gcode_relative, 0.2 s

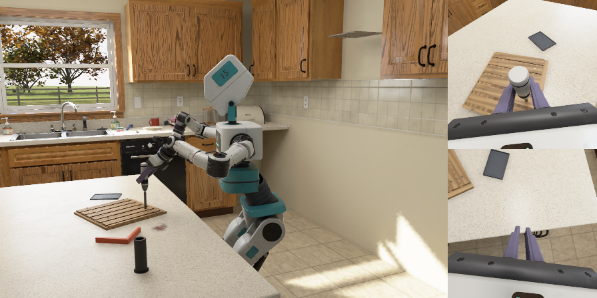R 418 -270 170, 41 0 -91, 0 -100 0, 14. L 524 173 157, 62 -36 -70, -50 -86 0, 32. Base. Camera 361 2025 594, -12 -98 -16, -99 12 -1

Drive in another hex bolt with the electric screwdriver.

T2 G91 G1 X0.0 Y0.0 Z0.0 A0.0 B0.0 C0.0 S0.0
